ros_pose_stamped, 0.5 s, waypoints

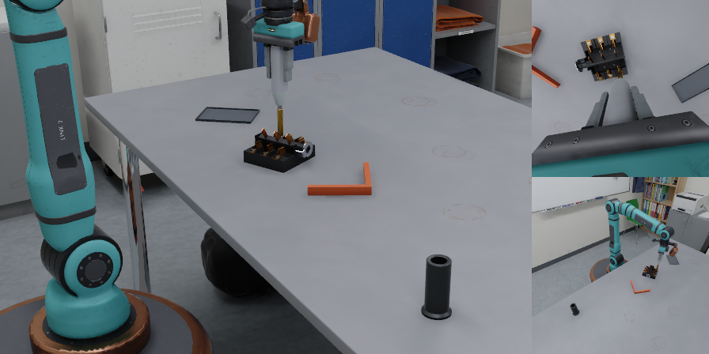R 522 -233 184, -2 0 -100, 15 99 0, 37. Base. Camera -1161 -1178 764, 79 47 -40, 49 -87 -3
pose: {position: {x: 0.5221, y: -0.2329, z: 0.1836}, orientation: {x: -0.075, y: -0.997, z: -0.001, w: 0.009}}
gripper: {position: 0.0375}
base: {forward: 0.0000, left: 0.0000, turn_left: 0.000}

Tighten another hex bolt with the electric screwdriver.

pose: {position: {x: 0.5231, y: -0.2337, z: 0.1841}, orientation: {x: -0.075, y: -0.997, z: -0.002, w: 0.003}}
gripper: {position: 0.0000}
